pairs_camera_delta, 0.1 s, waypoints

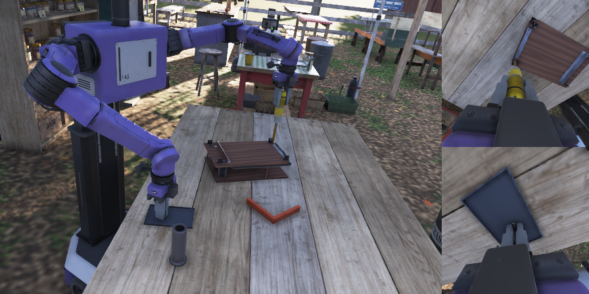R -186 207 1048, -10 89 45, -34 39 -85, 9. L 245 -184 1366, -10 89 44, -87 13 -47, 34. Base. Camera 685, 10 -89 -45

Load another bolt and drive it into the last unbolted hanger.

R: position x=+0 y=+0 z=+0 rotation rx=+0.0 ry=-0.2 rz=-0.1 grip=+1 | L: position x=+1 y=+0 z=+1 rotation rx=+0.1 ry=+0.0 rz=-0.1 grip=-33 | base forward=+0 left=+0 turn_left=+0.1
